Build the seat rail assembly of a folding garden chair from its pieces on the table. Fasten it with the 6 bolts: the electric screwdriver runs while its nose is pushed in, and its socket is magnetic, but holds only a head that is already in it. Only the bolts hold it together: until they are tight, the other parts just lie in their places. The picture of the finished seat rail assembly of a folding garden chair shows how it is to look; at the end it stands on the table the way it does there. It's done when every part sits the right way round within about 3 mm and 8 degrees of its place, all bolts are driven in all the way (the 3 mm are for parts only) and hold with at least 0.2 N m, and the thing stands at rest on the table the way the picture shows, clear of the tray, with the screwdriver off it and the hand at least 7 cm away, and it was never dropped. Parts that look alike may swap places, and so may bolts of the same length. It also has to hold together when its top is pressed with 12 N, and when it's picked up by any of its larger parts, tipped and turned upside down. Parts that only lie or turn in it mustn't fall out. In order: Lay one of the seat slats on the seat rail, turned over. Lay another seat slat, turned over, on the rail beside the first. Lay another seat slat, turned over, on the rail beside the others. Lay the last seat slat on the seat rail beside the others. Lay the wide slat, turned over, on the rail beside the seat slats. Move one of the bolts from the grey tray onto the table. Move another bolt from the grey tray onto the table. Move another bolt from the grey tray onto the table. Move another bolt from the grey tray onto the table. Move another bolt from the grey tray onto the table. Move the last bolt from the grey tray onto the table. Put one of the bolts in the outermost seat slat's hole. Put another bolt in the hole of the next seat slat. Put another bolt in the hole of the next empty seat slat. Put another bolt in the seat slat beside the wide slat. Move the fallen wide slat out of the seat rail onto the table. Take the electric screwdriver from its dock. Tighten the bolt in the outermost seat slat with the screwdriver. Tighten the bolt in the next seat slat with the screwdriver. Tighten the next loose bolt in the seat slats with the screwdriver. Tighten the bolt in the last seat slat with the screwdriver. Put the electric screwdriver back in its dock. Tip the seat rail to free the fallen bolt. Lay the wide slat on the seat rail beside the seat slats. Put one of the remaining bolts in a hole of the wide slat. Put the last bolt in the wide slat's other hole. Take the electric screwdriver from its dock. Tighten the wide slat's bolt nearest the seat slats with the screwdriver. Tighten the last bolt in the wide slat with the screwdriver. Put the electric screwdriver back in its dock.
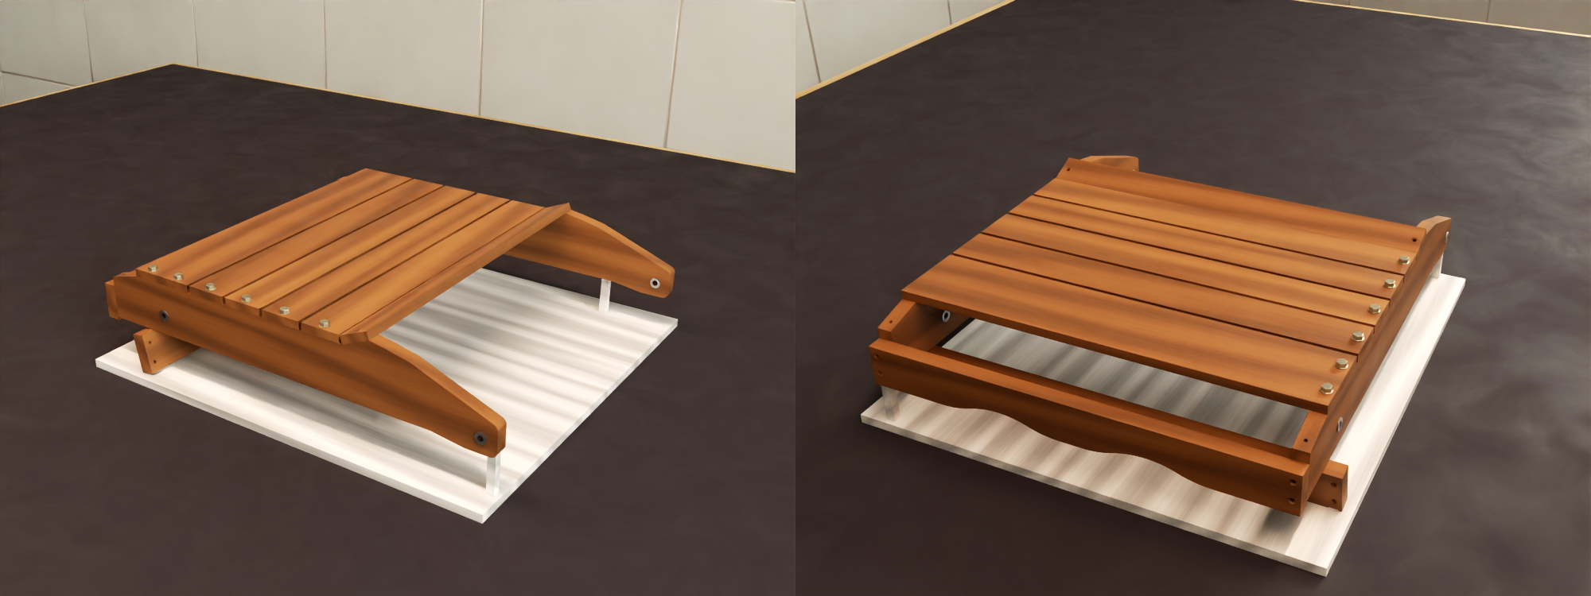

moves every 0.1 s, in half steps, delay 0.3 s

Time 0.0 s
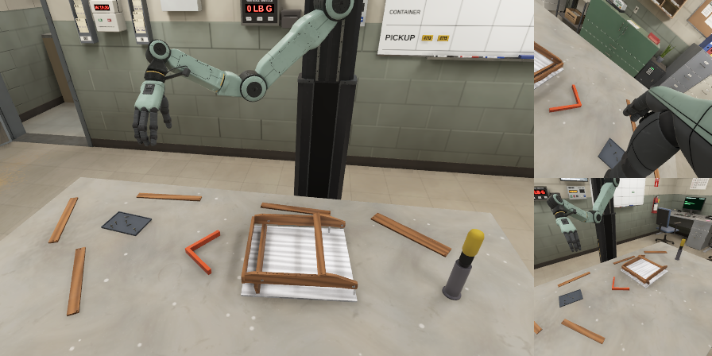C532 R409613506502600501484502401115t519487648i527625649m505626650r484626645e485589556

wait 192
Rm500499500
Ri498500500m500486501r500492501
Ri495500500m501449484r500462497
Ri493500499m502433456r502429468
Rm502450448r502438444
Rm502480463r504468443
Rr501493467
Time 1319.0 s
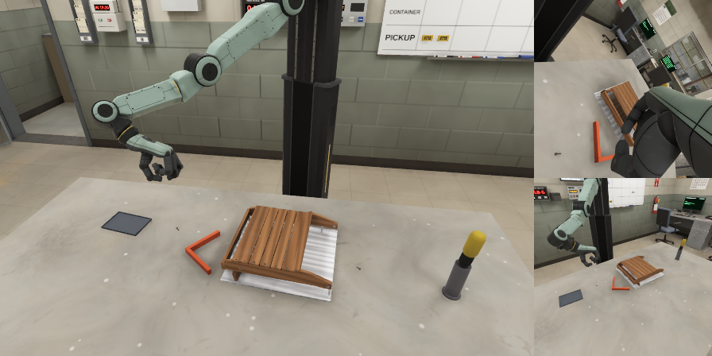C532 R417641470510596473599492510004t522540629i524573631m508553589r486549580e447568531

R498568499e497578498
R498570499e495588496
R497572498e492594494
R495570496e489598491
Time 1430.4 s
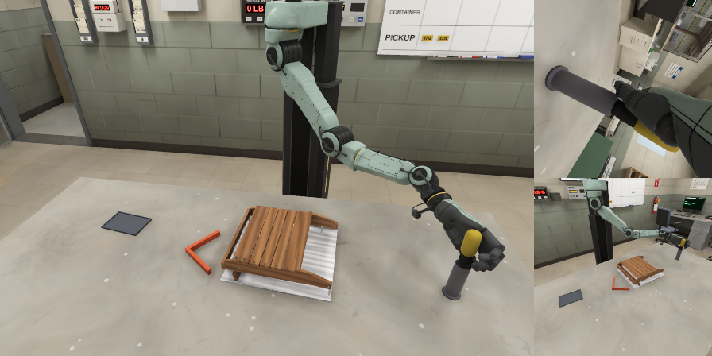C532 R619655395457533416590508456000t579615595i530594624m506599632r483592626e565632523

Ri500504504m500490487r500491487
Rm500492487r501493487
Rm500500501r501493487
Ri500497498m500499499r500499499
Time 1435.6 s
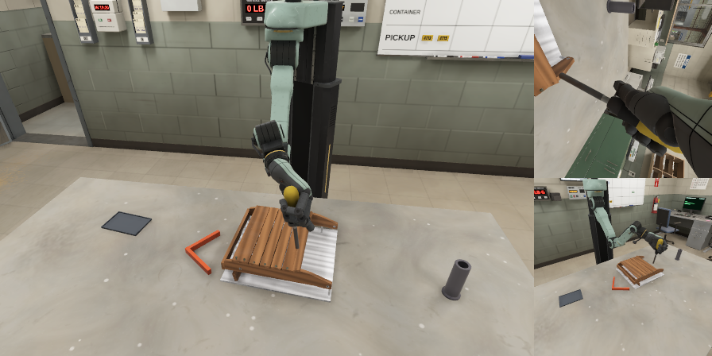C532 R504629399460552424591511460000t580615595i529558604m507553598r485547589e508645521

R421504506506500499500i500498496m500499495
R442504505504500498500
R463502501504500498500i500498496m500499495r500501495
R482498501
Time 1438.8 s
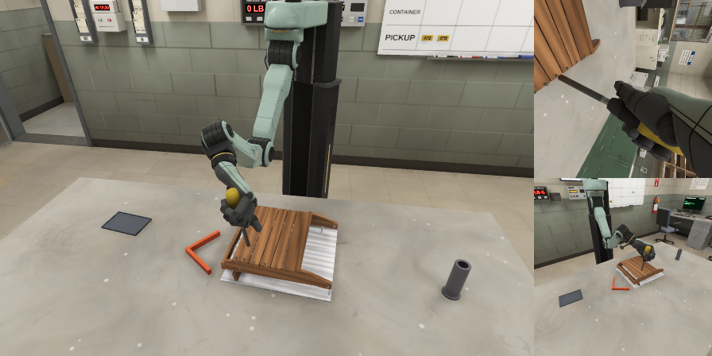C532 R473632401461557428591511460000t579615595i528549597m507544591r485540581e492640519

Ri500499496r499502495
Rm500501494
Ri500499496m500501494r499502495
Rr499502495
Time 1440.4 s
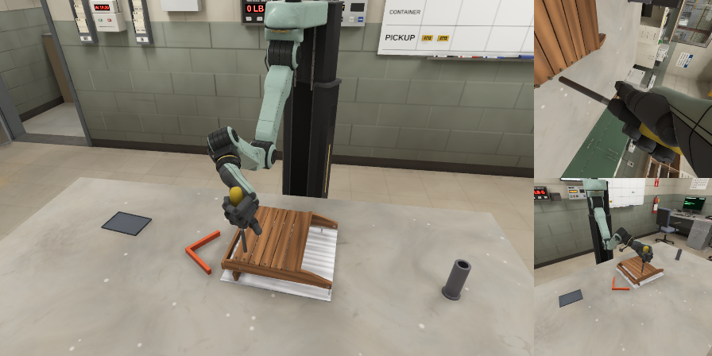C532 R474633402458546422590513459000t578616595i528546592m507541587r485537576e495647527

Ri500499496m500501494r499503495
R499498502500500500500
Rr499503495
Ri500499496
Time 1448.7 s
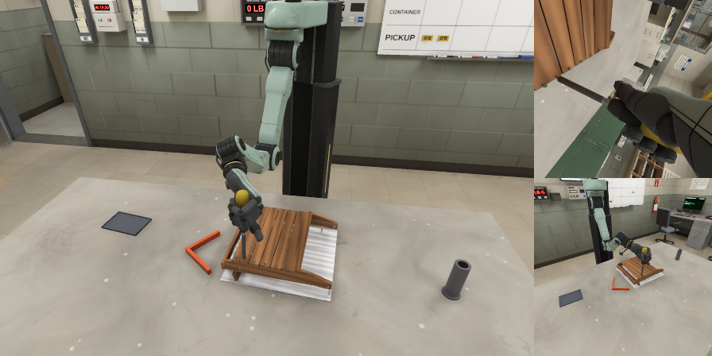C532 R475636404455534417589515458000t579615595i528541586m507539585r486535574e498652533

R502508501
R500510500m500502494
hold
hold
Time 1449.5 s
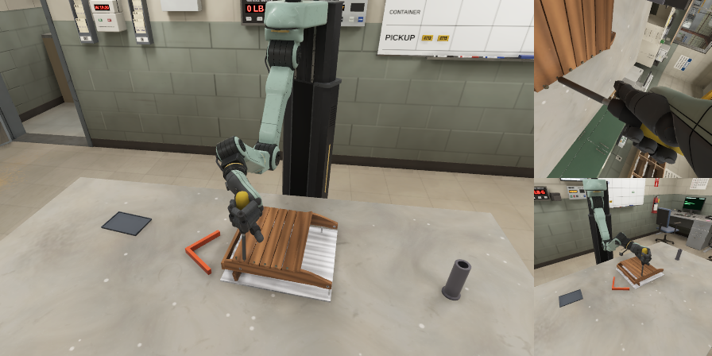C532 R475637404455534418589515458000t579615595i528541586m507539584r485535574e498653533

hold
hold
hold
hold
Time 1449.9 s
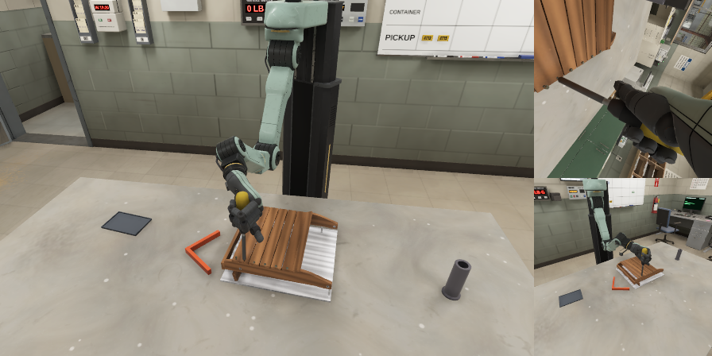C532 R475637404455535418589515458000t579615595i528541586m507539584r485535574e498653533

R500506500
hold
R500508500
hold
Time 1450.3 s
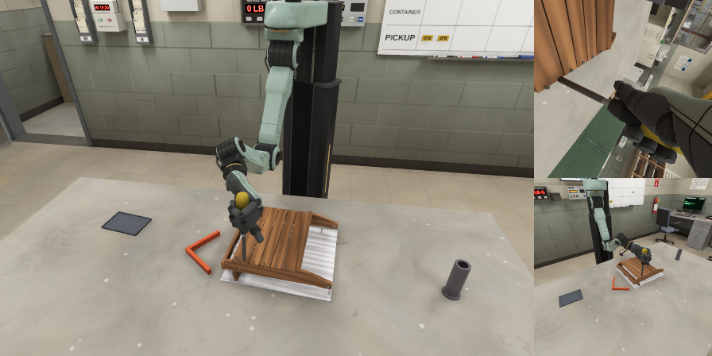C532 R475637404455535418589515458000t579615595i528541586m507539584r485535574e498653533

hold
hold
hold
R502508501
hold
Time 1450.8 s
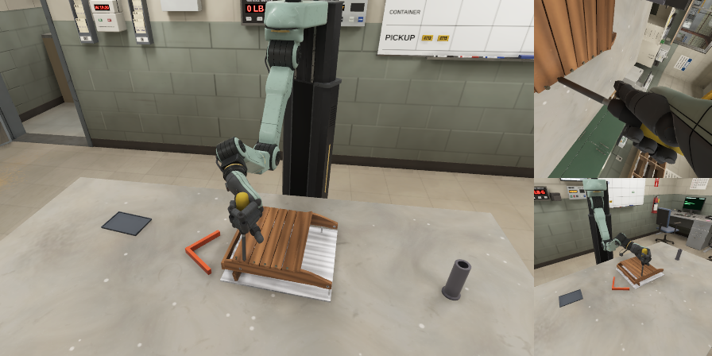C532 R475638404455535418589515458000t579615595i528541586m507539584r485535574e498653533

hold
hold
hold
hold
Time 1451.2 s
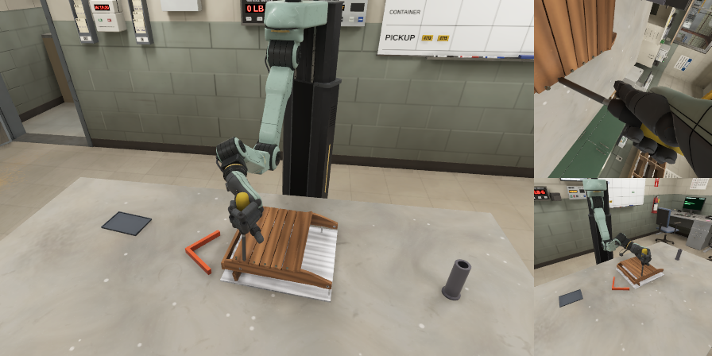C532 R476638404455534418589515458000t579615595i528541586m507539584r485535574e498653533

R500508500
hold
hold
hold
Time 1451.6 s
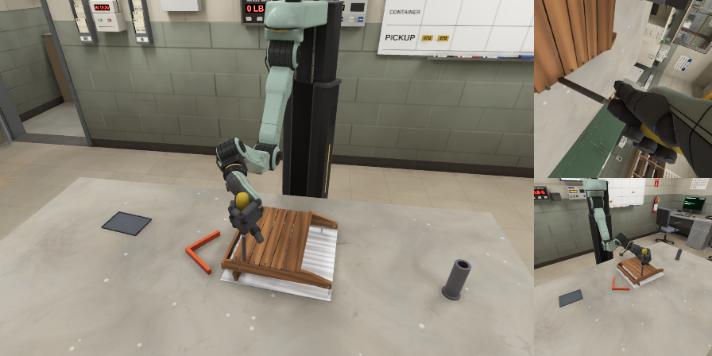C532 R476638404455534417589515458000t579615595i528541586m507539584r485535574e498653533

hold
hold
hold
hold
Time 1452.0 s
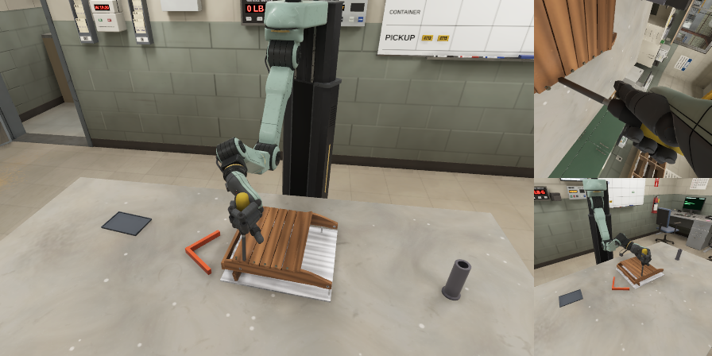C532 R476638404455535417589515458000t579615595i528541586m507539584r485535574e498653533

R500508500
hold
hold
hold
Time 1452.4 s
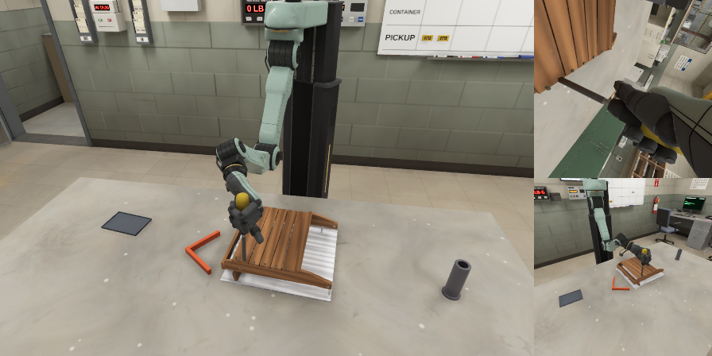C532 R475638404455535417589515458000t579615595i528541586m507539584r485535574e498653533

R502508501
hold
R500508500
hold
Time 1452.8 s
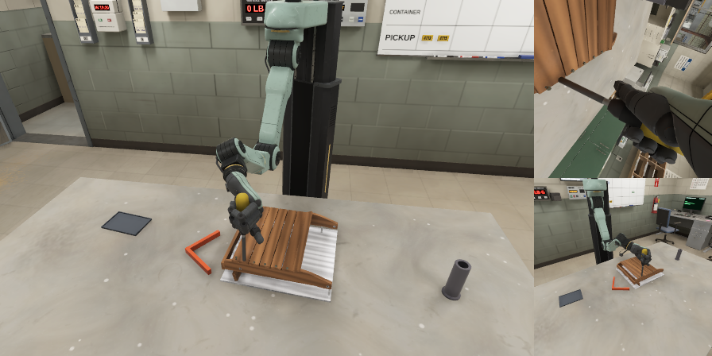C532 R475638404455535418589515458000t579615595i528541586m507539584r485535574e498653533

R500508500
hold
hold
R502508501
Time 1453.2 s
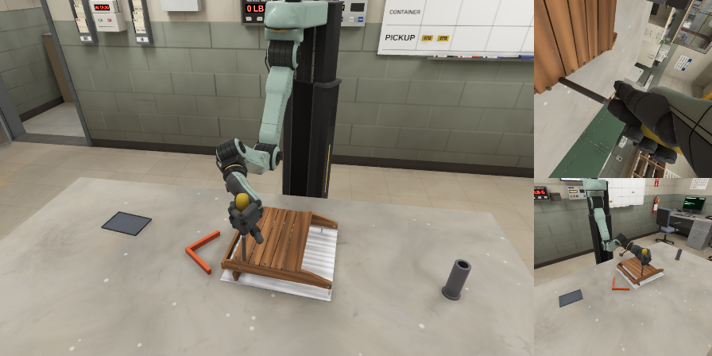C532 R475638404455535417589515458000t579615595i528541586m507539584r485535574e498653534

hold
R500510500
hold
hold
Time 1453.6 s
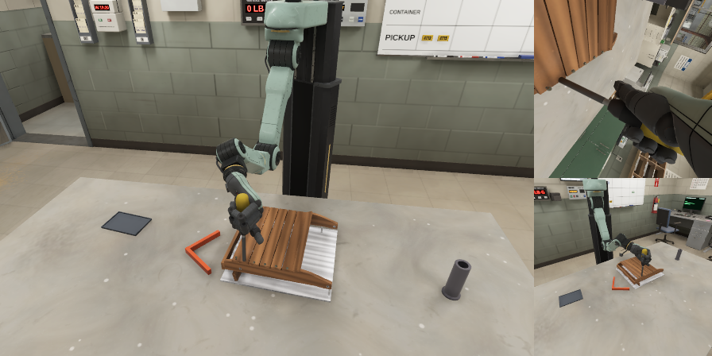C532 R475638404455535418589515458000t579615595i528541586m507539584r485535574e499653534

hold
hold
hold
hold
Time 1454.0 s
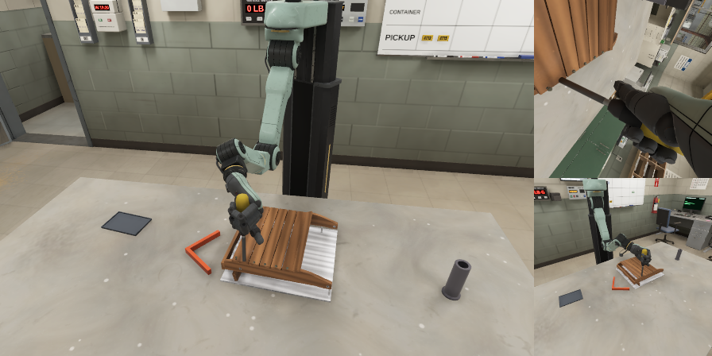C532 R475639404455535418589515458000t579615595i528541586m507539584r485535574e499653534

hold
hold
hold
hold
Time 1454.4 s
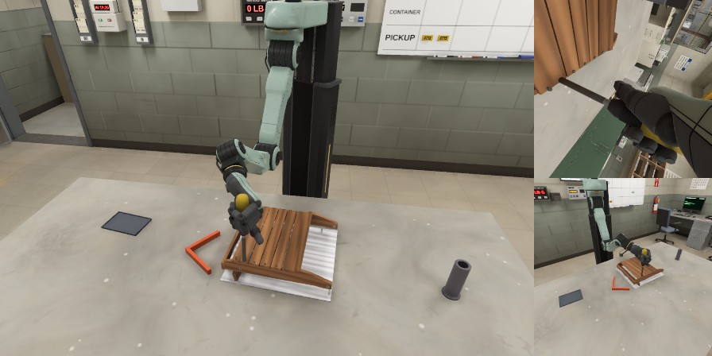C532 R475639404455535418589515458000t579615595i528541586m507539584r485535574e499653534

R502508501
hold
hold
R499510502500502500500
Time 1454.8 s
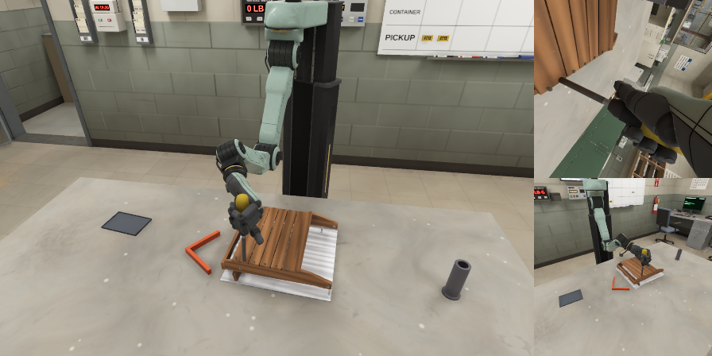C532 R475639404455535418589515458000t579615595i528541586m507539584r485535574e499653534

hold
hold
hold
hold
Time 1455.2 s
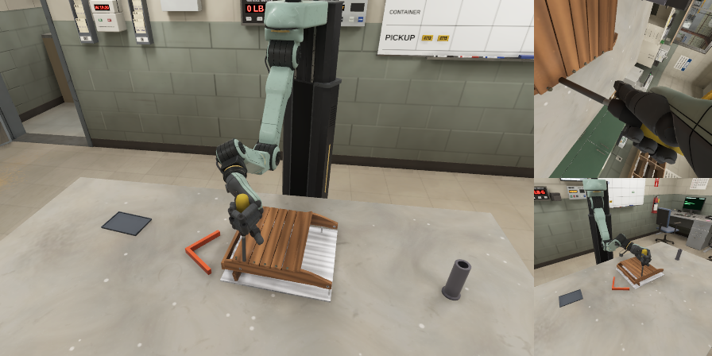C532 R475639404455534417589515458000t579615595i528541586m507539584r485535574e499653534

hold
hold
hold
hold
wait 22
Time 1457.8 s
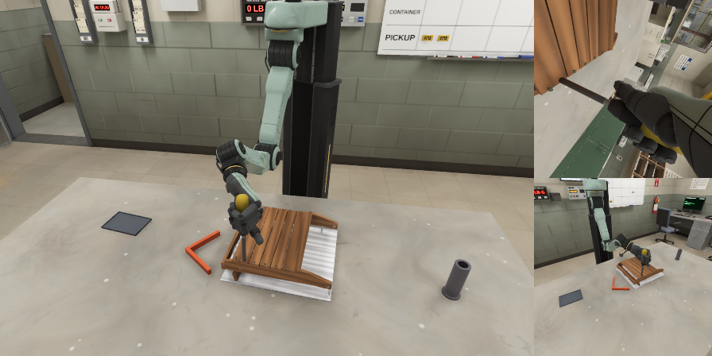C532 R475639404455535418589514457000t579615595i528541586m507539584r485535574e499653534

hold
hold
hold
hold
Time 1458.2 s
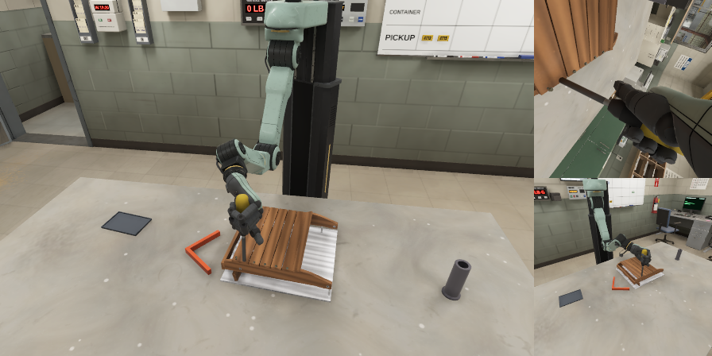C532 R475639404455535418589514457000t579615595i528541586m507539584r485535574e499653534

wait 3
R499506502500500497500
R488502503497500490500
R476502504497500482500
R467506507496500473500
R460512509493500467500
R457514509493500464500
R463514508493500467500
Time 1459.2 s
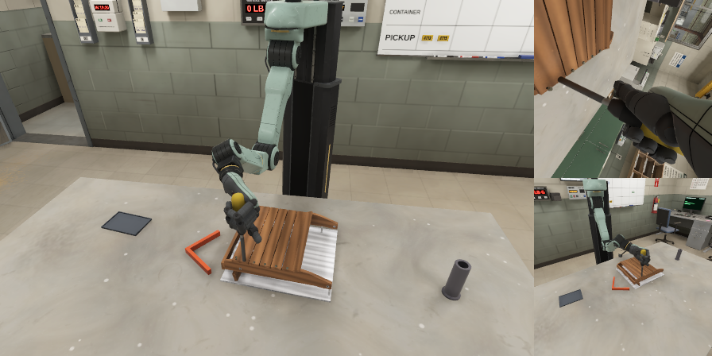C532 R473639405458537417590507457000t580615595i528541586m507539584r485535574e497653534

R473510504496500476500
R485502503498500486500i500500496
R496492502
R500482503
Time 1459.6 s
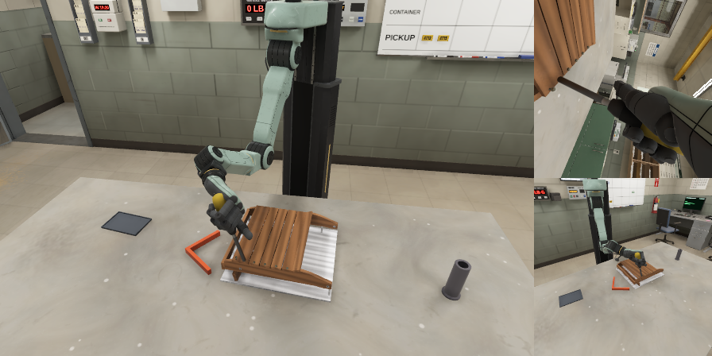C532 R464642406468542415589482457000t580615595i528541586m507539584r485536574e491653537

R502472501502500501500
R507470498503500510500
R518476494507500526500
R526482493511500537500
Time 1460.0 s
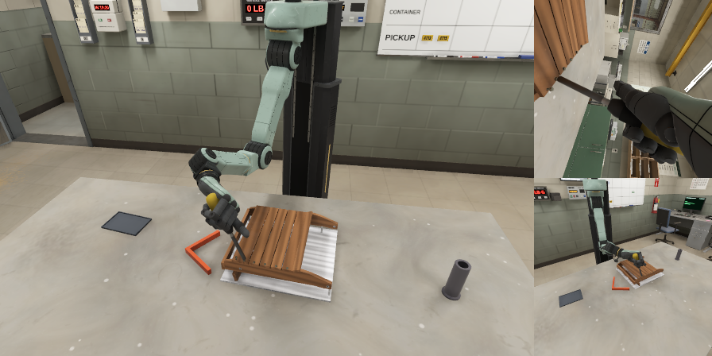C532 R463641406470543415588477458000t580615595i528541585m507539584r485535574e490653537

R526486493511500537500
R521490493511500532500
R511494496509500520500
R506494499504500511500
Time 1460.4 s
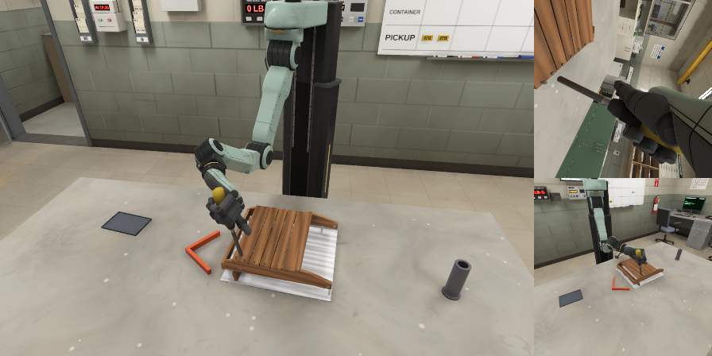C532 R466636405463541416590495457000t580615595i528541585m507539584r485535574e492651534

hold
hold
hold
R500500500
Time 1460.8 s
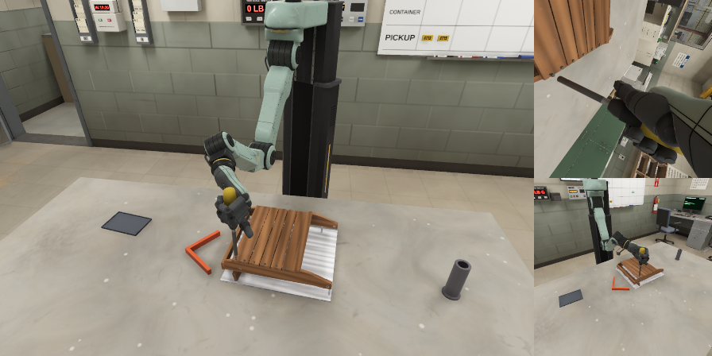C532 R468634404456537418590513458000t580615595i528541585m507539584r485535574e494650531

hold
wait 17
R500502503
R500506503
R500506503
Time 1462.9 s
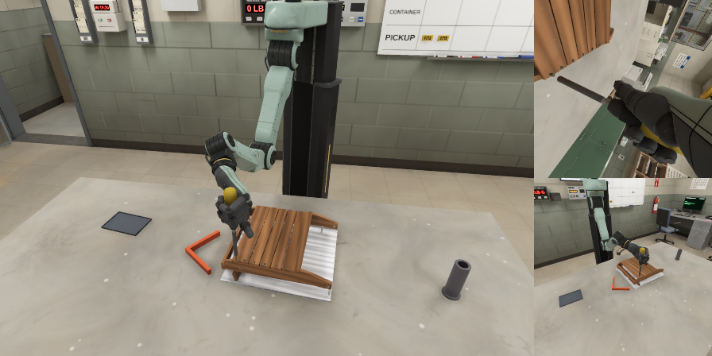C532 R469634404456537418590513458000t580615595i528541585m507539584r485535574e494650531

R500506503
hold
hold
hold
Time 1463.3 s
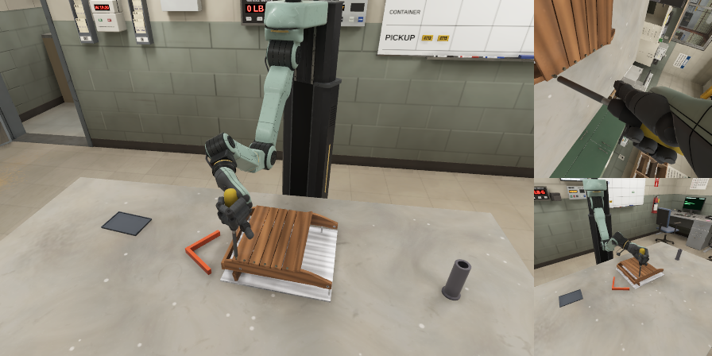C532 R469635405456537418590513458000t580615595i528541585m507539584r485535574e494650531

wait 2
R500500500
R500504500
R499504502
R500504503m500502494
R502502501
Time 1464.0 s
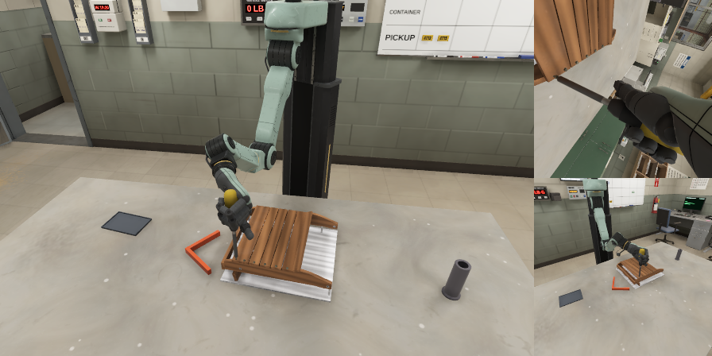C532 R469636405456537418590513458000t580615595i528541585m507539584r485535574e494651532

R500504500
R500504500
R502504501
R502506501
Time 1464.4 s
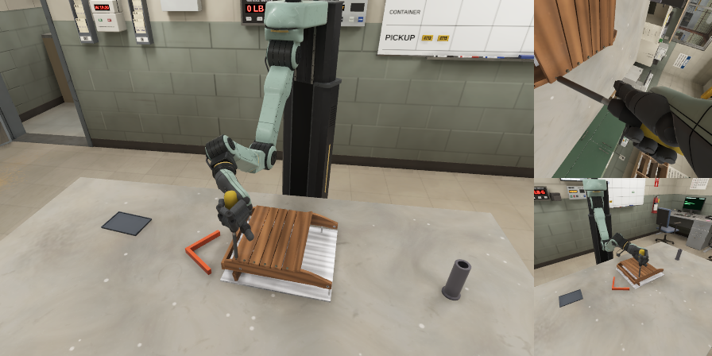C532 R469637405456538418590513458000t580615595i528541585m507539584r485535574e495651532

R500508500
R500508500
R500508500
hold
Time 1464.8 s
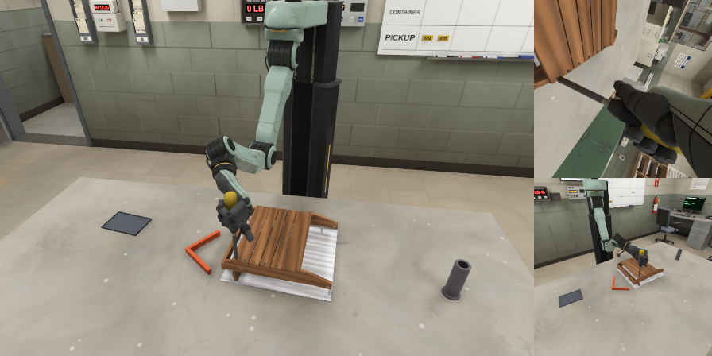C532 R469638405456537418590513458000t580615595i528541585m507539584r485535574e495651532

hold
R502508501
hold
hold
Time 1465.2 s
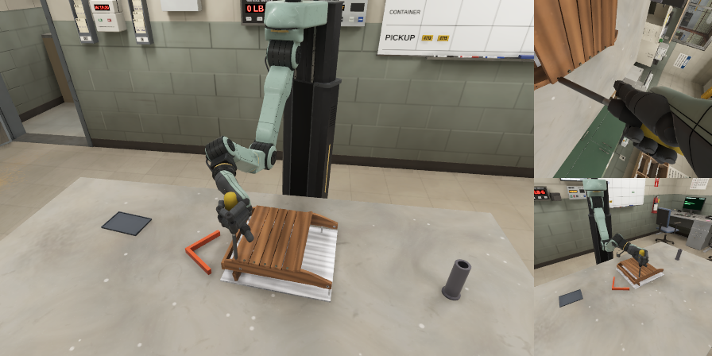C532 R468638405456538418590513458000t580615595i528541585m507539584r485535574e495651532

hold
R500508500
hold
hold
